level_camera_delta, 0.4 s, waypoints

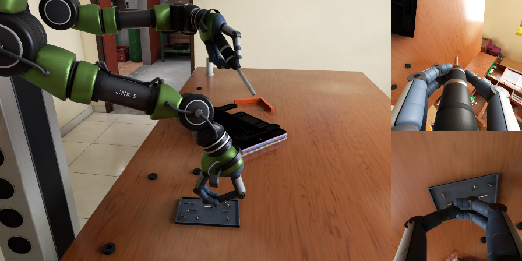R 43 471 609, -7 100 5, -98 -8 20, 0, tips 0 -3 128, 12 4 130, -12 4 130. L 97 205 888, 47 67 -57, 55 -73 -41, 20, tips 0 20 144, 12 -17 146, -12 -17 146. Base. Camera 511, -1 42 91, 100 2 0

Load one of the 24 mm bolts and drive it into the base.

R512479515534546509500t500501499i500499499m500497499 L500499500500500500485t500469483i500523489m500524489 B500500500
